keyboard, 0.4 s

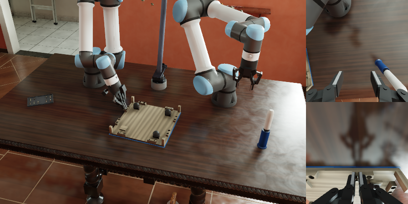R -162 1028 1484, 35 93 -13, 33 1 94, 6. L 448 799 1325, 0 100 0, 94 0 -33, 56. Camera 1075, 0 56 83, 100 -1 0

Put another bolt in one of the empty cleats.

R> z12
